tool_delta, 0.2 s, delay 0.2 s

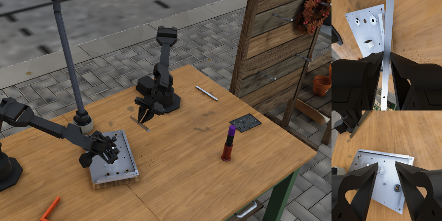R -128 1253 1277, 45 69 58, 59 26 -76, 32. L -32 1279 1495, -44 85 -30, 87 48 10, 11. Camera 2194, 4 63 78, 100 -7 0

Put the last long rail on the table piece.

R519486494511527493499 L472481500516481519490
